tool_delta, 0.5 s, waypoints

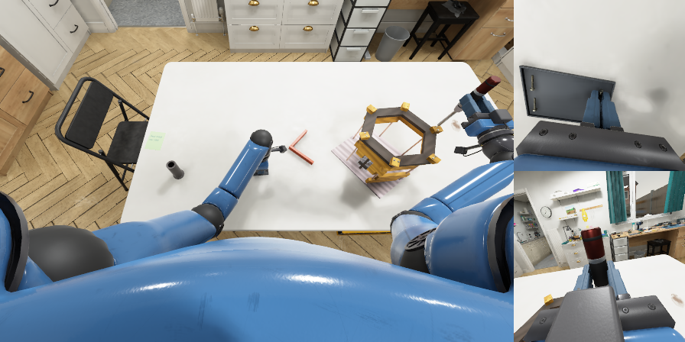R 665 478 478, -1 -1 100, 100 0 1, 30. L 16 811 400, 0 100 -1, 9 -1 -100, 7. Base. Head 0 64. Camera 826, 0 90 44, 100 0 0

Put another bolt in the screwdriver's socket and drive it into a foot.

R493499500500500500470 L500500501500500500499 B500500500 E501500
